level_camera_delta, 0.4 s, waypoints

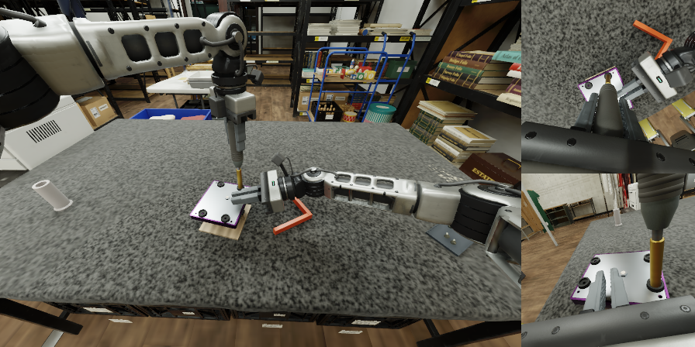R -65 353 325, -97 24 -3, -3 1 100, 9. L -61 220 388, 0 100 1, 61 1 -79, 32. Base. Camera 462, 0 64 77, 100 0 0

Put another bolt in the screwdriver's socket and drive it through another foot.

R500500500500500500501 L500512500499500500469 B500500500
